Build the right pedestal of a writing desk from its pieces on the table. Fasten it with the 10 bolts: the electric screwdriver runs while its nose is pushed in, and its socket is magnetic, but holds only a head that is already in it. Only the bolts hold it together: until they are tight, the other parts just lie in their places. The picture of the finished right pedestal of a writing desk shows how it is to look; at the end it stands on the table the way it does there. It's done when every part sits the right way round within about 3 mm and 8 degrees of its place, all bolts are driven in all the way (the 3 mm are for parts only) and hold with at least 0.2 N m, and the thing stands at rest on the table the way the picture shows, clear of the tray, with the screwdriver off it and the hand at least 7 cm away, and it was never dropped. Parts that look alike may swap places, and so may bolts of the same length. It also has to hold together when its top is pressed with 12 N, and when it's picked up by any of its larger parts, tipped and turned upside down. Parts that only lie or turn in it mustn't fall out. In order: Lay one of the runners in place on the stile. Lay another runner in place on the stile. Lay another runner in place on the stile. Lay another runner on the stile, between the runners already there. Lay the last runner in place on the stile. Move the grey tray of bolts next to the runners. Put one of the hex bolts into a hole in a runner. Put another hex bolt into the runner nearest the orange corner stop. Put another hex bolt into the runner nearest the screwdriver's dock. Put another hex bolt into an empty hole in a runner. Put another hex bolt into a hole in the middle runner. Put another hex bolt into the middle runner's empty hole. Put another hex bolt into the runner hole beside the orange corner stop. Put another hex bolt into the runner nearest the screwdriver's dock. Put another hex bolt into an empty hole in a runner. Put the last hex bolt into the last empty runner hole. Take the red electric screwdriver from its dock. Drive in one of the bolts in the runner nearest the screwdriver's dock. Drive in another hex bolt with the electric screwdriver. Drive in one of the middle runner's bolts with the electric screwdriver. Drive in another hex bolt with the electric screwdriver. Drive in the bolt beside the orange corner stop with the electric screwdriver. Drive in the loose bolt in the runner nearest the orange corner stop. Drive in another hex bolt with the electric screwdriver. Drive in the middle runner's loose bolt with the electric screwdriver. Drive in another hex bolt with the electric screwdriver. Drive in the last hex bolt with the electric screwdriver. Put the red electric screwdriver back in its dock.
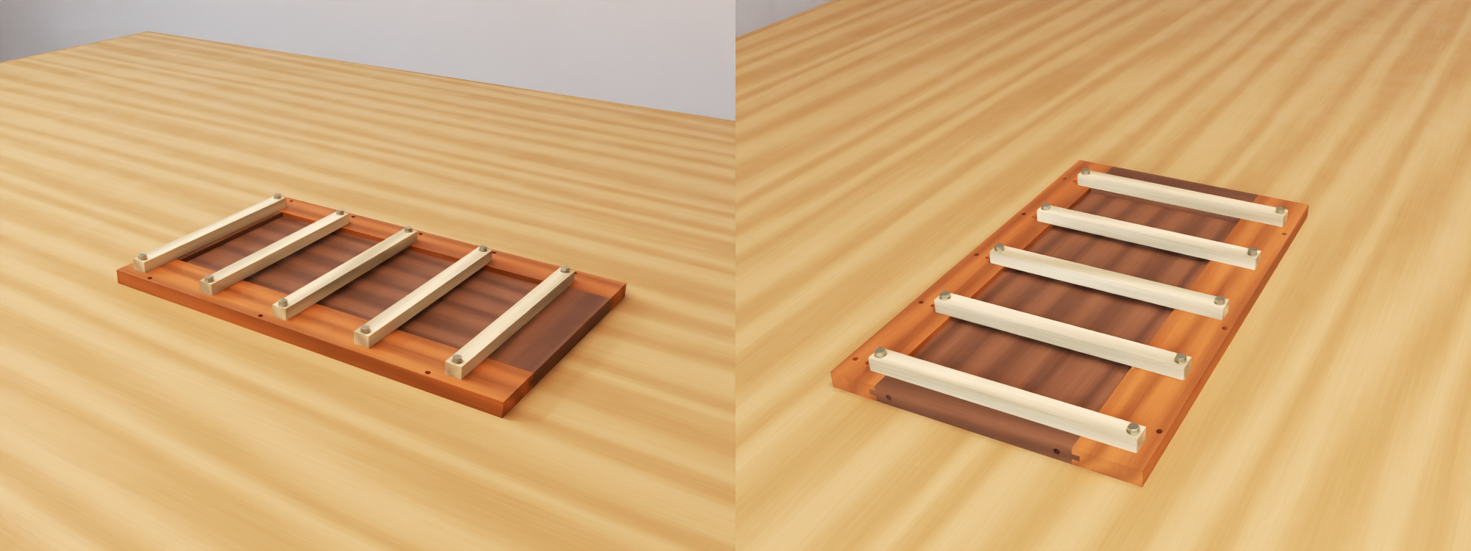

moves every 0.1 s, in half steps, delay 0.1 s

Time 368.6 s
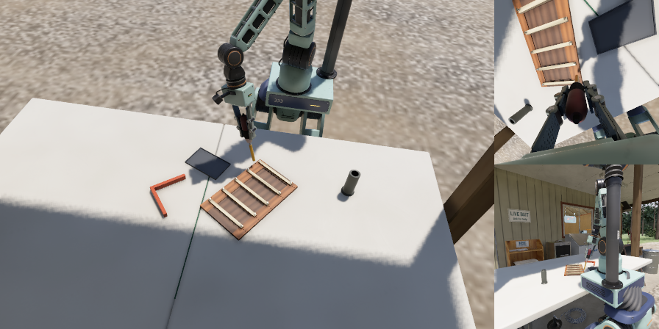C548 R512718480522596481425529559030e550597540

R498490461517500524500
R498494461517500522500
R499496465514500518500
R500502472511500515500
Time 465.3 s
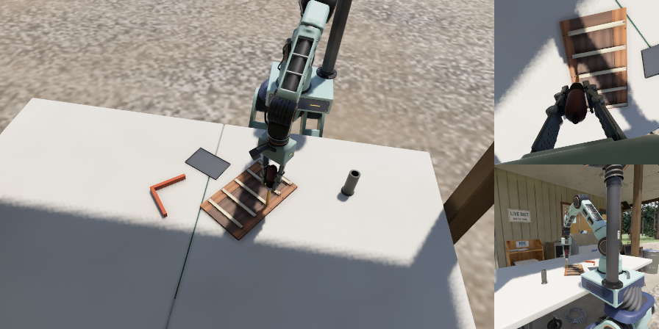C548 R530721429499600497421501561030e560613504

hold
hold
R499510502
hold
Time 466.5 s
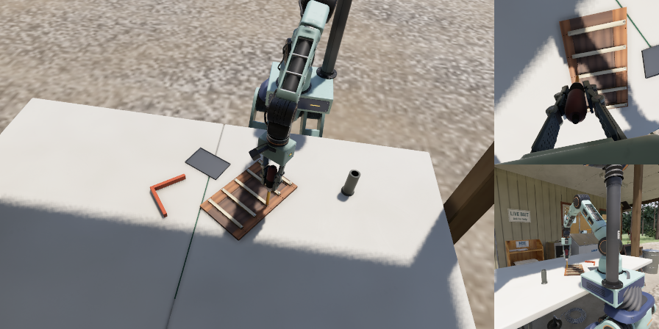C548 R530722429500600497421501561030e560613504

hold
hold
hold
hold
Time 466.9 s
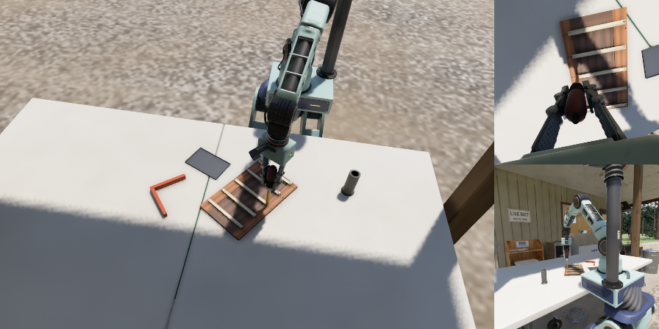C548 R530722429499600497421501561030e560613504

hold
R500510500
hold
hold
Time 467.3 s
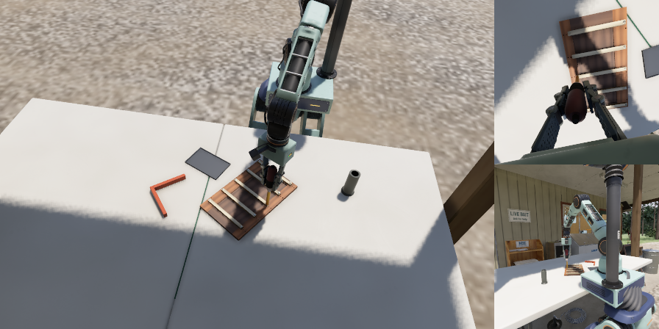C548 R530722429499600497421501561030e560613504

hold
R502510501
hold
hold
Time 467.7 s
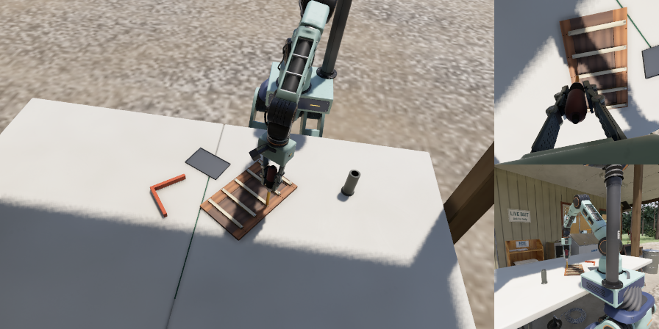C548 R530722429499600497421501561030e560613504

hold
hold
hold
hold
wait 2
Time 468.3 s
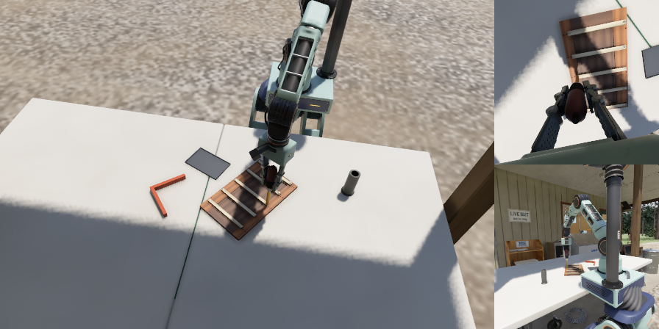C548 R530722429499600497421501561030e560613504

hold
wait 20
R500508500
R500504500
R500500500
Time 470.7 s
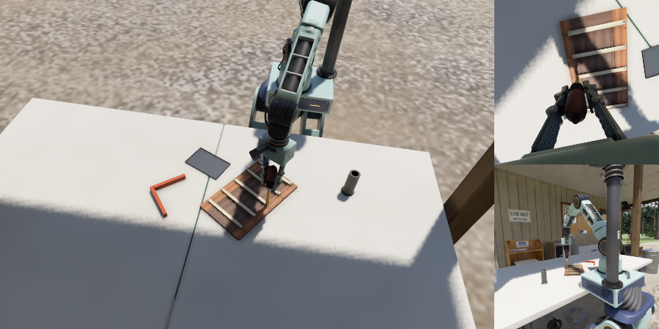C548 R530722429499600497421501561030e560613504

R500496500
R503498499501500503500
R507498494504500506500
R513498490508500512500
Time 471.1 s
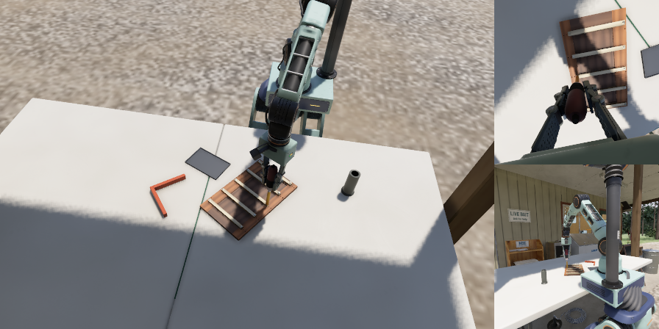C548 R530721429498600498421500561030e560612505

R517498485511500515500
R521500485512500518500
R524502482514500518500
R525504480516498519500
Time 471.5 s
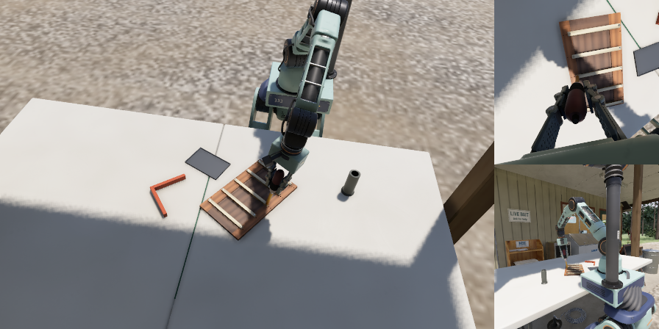C548 R534721426486599508422484561030e566617499

R523506479517498522500
R522508481515500521500
R521508485514500518500
R518506488511500515500
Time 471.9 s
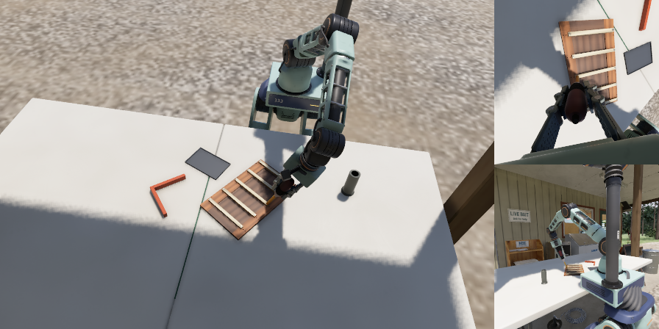C548 R540723422471593520426464557030e574627490

R514506491508498512500
R509504493507500509500
R504498495504500506500
R501492498
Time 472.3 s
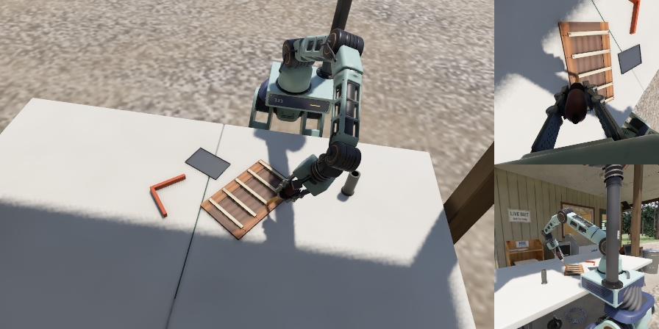C548 R542724420463589527429454554030e579635485

R502484501
R502482505499500497500
R502480511496500494500
R498480521492500488500
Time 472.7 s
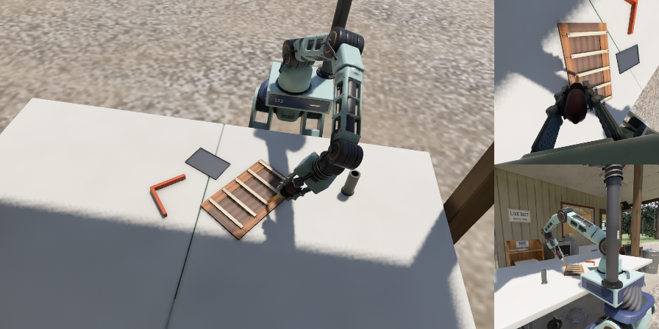C548 R543721420464590526429456554030e579635485

R495480530487500484500
R492484538483500478500
R493486540482502476500
R494486538483502478500
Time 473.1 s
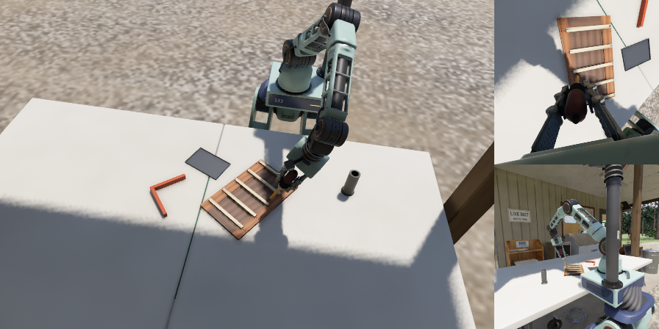C548 R541718427476596515424472558030e575622495

R494488538483500478500
R492492538483500478500
R491496533485500479500
R496502526489500483500
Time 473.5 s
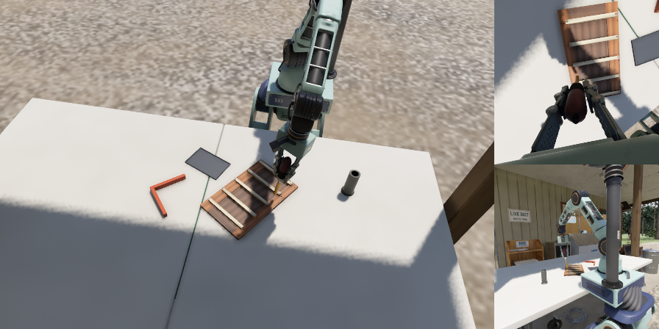C548 R539716435492600502421493561030e568609509

R497506518494500489500
R498506510496500494500
R499506504
hold
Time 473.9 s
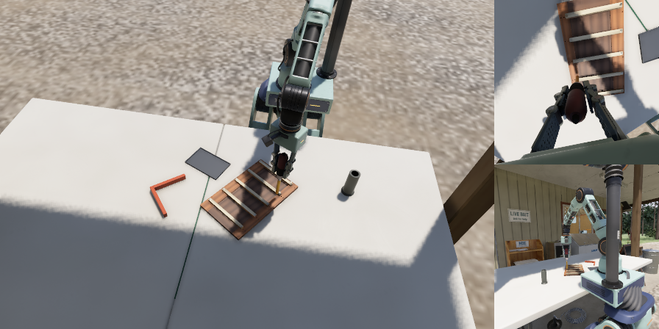C548 R539718439500600497421502561030e564606515

hold
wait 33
R504500501
R507500505
R510498508
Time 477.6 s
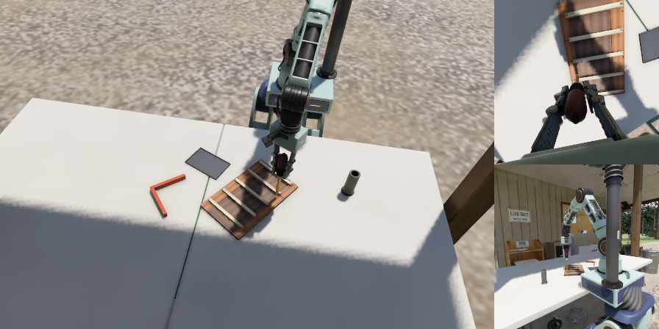C548 R539718439499600497421501561030e564606514

R510498508
R508500507
R505502504
R503502503
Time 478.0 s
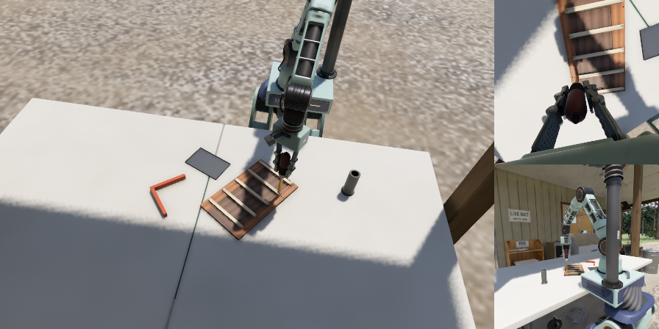C548 R541719440499600497421501561030e564605516

R502502501
R500504500
R500504500
R500504500
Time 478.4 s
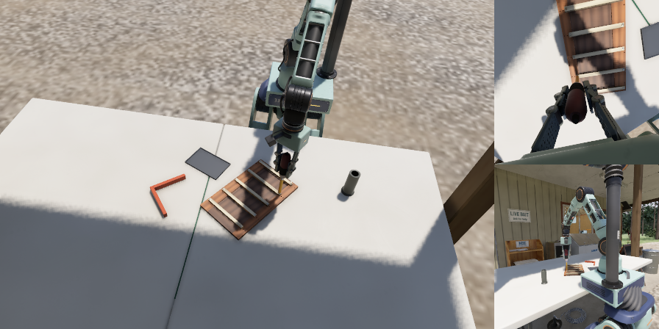C548 R541719441499600497421501561030e565605516

R498506499
R498508499
R500510500
R500510500
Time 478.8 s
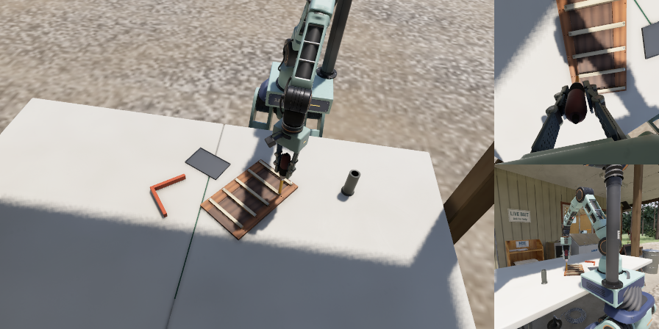C548 R541720441500600497421502561030e564606515

R500510500
R500510500
hold
hold
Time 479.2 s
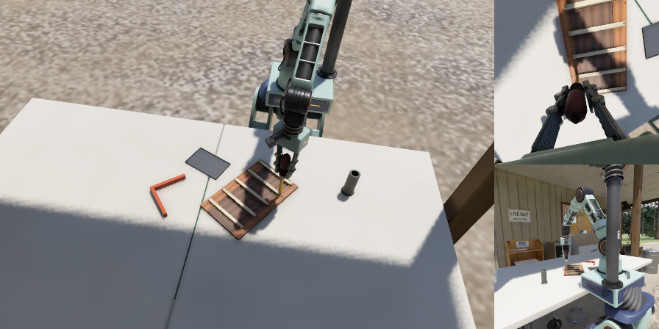C548 R542721441500600497421501561030e565606515

hold
hold
hold
hold
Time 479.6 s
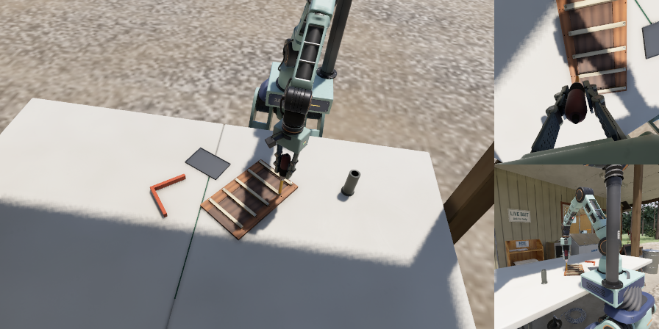C548 R542721441500600497421501561030e565606515

R500508500
hold
hold
hold
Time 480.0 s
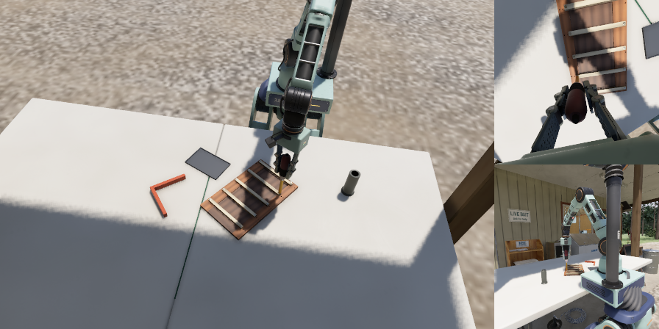C548 R542721441500600497421501561030e565606515

hold
hold
R500510500
hold
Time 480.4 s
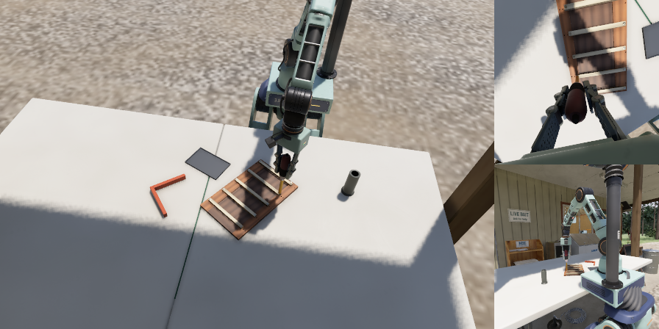C548 R542721441500600497421501561030e565606515

R500510500
hold
R500510500
hold
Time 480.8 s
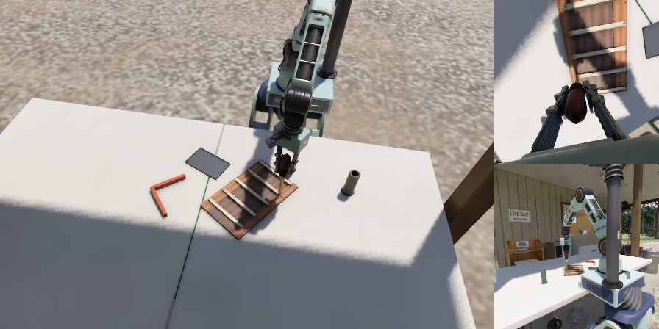C548 R542721441500600497421501561030e565606515

hold
hold
hold
hold
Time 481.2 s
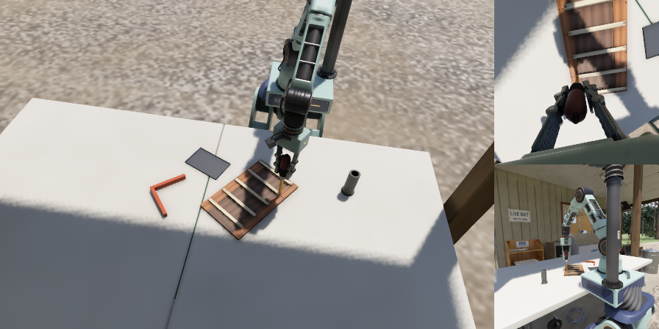C548 R542721441500600497421501561030e565606514

R499510502
hold
R500510500
hold
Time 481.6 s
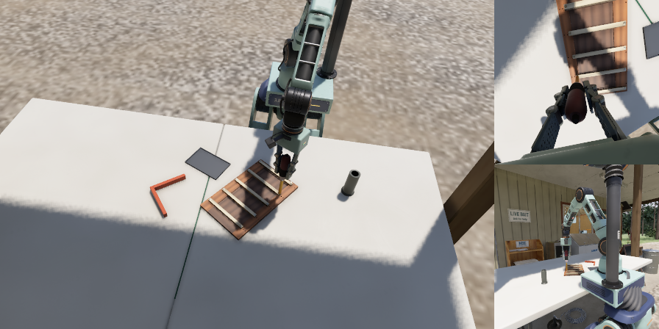C548 R542721441500600497421502561030e565606515

hold
hold
hold
hold
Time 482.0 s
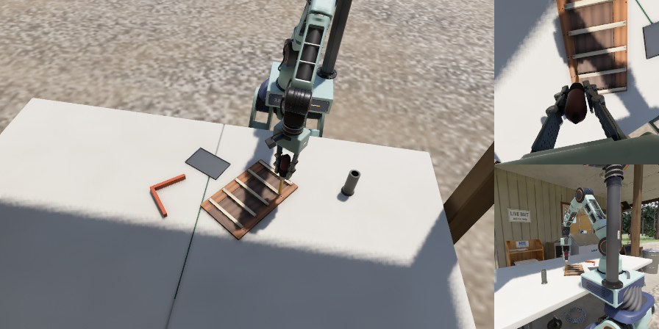C548 R542722441500600497421501561030e565606514

R500510500
hold
hold
hold
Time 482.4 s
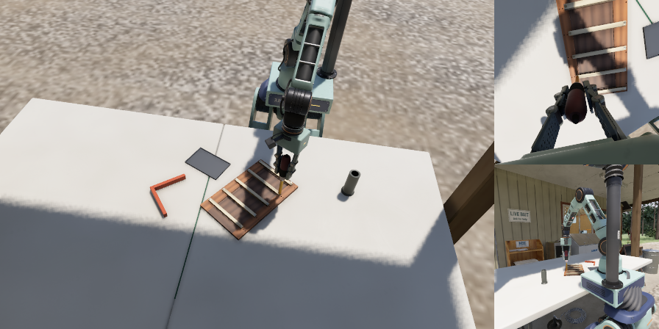C548 R542722441500600497421501561030e565606514

hold
R499510502
R500510500
hold
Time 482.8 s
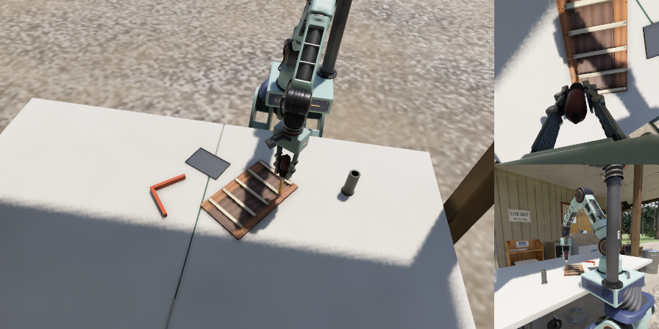C548 R542722441500600497421501561030e565606514

hold
hold
R500510500
R499510502
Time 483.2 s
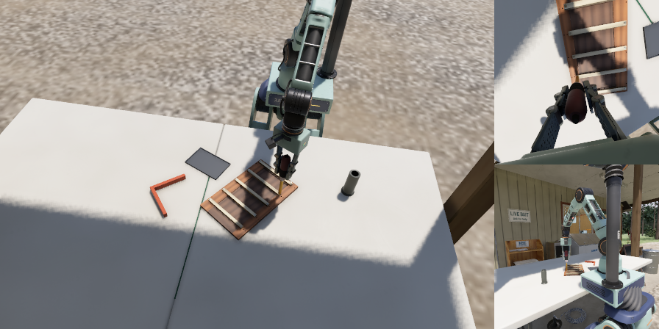C548 R542722441499600497421501561030e565606514

hold
R501510503
hold
hold
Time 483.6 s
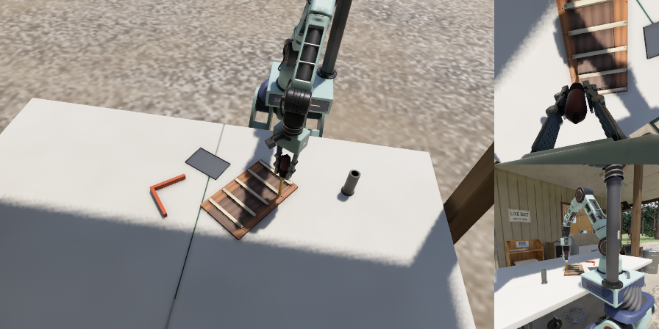C548 R542722441500600497421502561030e565606514

R500510500
hold
hold
hold
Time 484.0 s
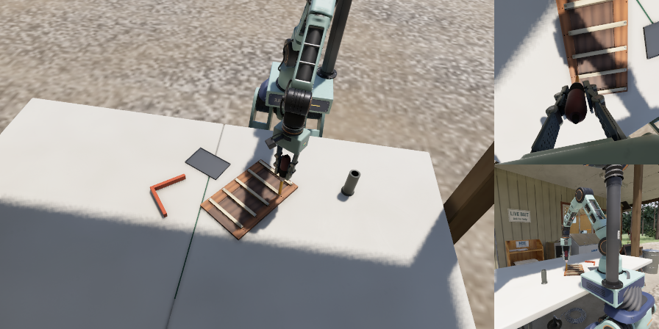C548 R542722441499600497421501561030e565606514

hold
hold
hold
hold
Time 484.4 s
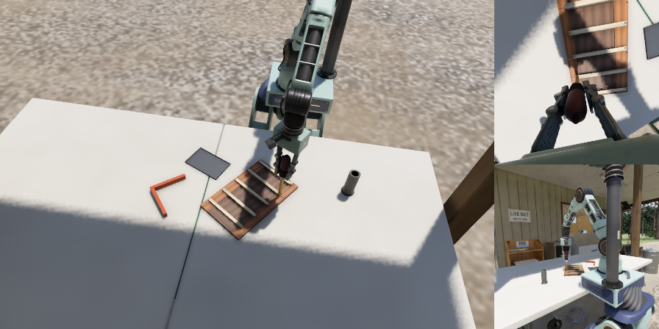C548 R542722441499600497421501561030e565606514

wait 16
R500508500
R500504500
R500500500
R500498500
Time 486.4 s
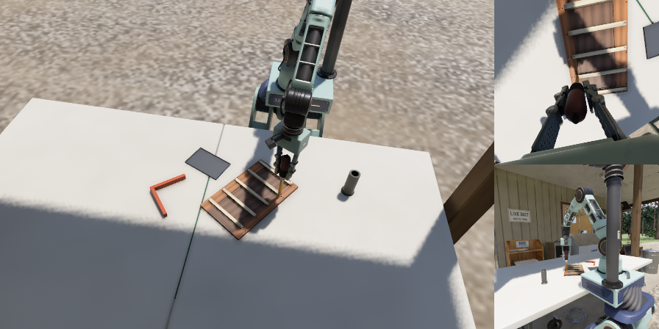C548 R542722441499600497421501561030e565606514

R503498499501502503500
R507500494503502508500
R513500490508500512500
R517500485511498515500
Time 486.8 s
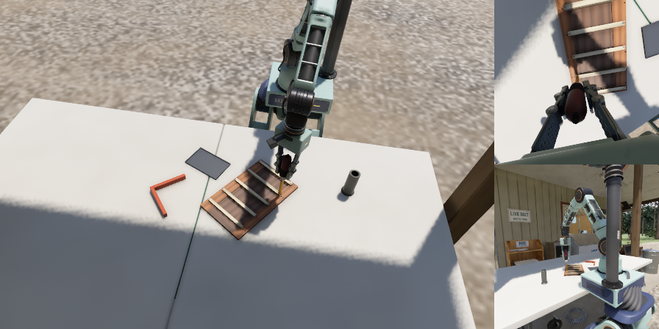C548 R542721440497600499421498562030e566606514

R519502484514500518500
R524504483516500519500
R524506482515500521500
R527506480515498521500
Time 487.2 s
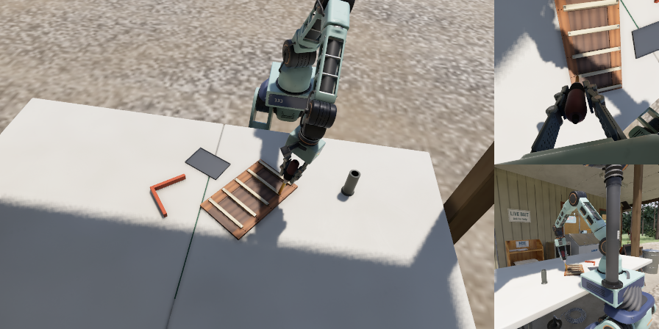C548 R547722437484598510422481560030e573612506

R522508481516498519500
R520508482514500518500
R516508487511500515500
R513508490508500512500
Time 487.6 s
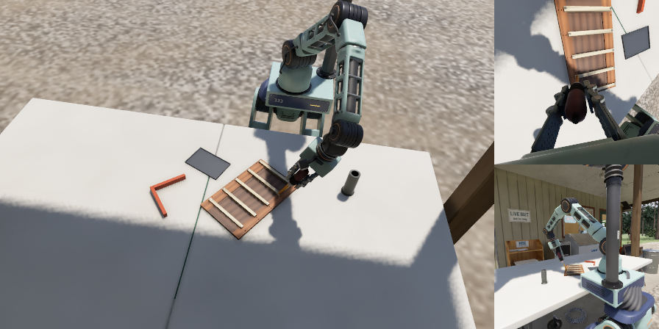C548 R552723433469592522427462556030e582622496

R509504493505500508500
R504498495
R503490499
R502484501
